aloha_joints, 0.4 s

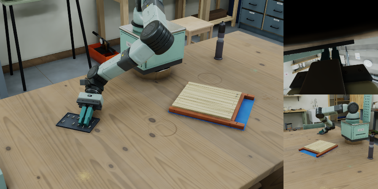R joints 27 94 -47 115 -5 -84 -128, 237 -514 21, 59 -66 -47, 74 67 0, 11. Camera 1258 -960 778, -71 50 -50, 58 82 0
[0.471, 1.643, -0.821, 2.000, -0.083, -1.468, -2.230, 0.12]

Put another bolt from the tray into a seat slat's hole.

[0.469, 1.643, -0.820, 2.001, -0.082, -1.468, -2.230, 0.00]
